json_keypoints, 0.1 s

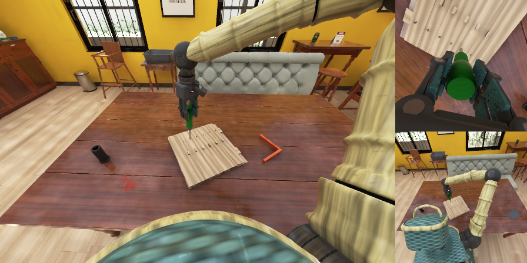R 620 -75 195, 0 0 -100, -48 88 0, 36. Base. Camera 131 -17 548, 71 -14 -69, -20 -98 0
{"arm": {"points": [619.5, -74.8, 315.0, 633.1, -99.2, 195.0, 606.5, -50.2, 195.0]}, "base": [0.0, 0.0, 0.000]}

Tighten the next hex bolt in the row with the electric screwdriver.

{"arm": {"points": [618.4, -75.1, 310.8, 623.7, -83.6, 190.8, 614.2, -66.0, 190.8]}}
